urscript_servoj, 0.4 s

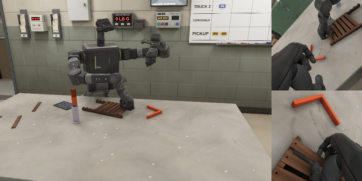R joints 84 11 -74 63 64 -68 9, 632 4 16, -10 -15 -98, 75 64 -18, 7, tips 17 31 105, 18 62 108, 7 45 63, -10 43 56, -22 42 51. L joints 103 66 -64 110 101 -79 1, 468 251 253, 0 0 -100, -71 71 0, 18, tips 17 -24 107, 17 -70 107, 6 -44 74, -10 -40 66, -21 -39 59. Torso joints 180. Base. Camera 1980 -471 618, -88 36 -31, 38 93 -1
servoj([1.4697, 0.1846, -1.2900, 1.1073, 1.1094, -1.1938, 0.1615]) # right
rq_move(236) # right
set_thumb([0.017, 0.031, 0.105]) # right
set_index([0.018, 0.062, 0.108]) # right
set_middle([0.007, 0.045, 0.063]) # right
set_ring([-0.010, 0.043, 0.056]) # right
set_little([-0.022, 0.042, 0.051]) # right
servoj([1.8028, 1.1581, -1.1250, 1.9141, 1.7642, -1.3865, 0.0234]) # left
rq_move(207) # left
set_thumb([0.017, -0.024, 0.107]) # left
set_index([0.017, -0.070, 0.107]) # left
set_middle([0.006, -0.044, 0.074]) # left
set_ring([-0.010, -0.040, 0.066]) # left
set_little([-0.021, -0.039, 0.059]) # left
set_torso([0.180])
set_base([0.000, 0.000, 0.0000])

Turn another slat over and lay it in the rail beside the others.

servoj([1.4557, 0.1940, -1.2813, 1.1145, 1.1092, -1.1666, 0.1597]) # right
rq_move(255) # right
set_thumb([0.017, 0.034, 0.104]) # right
set_index([0.019, 0.056, 0.105]) # right
set_ring([-0.010, 0.042, 0.056]) # right
set_little([-0.021, 0.041, 0.052]) # right
servoj([1.8026, 1.1573, -1.1250, 1.9106, 1.7646, -1.3867, 0.0209]) # left
rq_move(206) # left
set_thumb([0.017, -0.023, 0.107]) # left
set_base([0.000, 0.000, 0.0002])
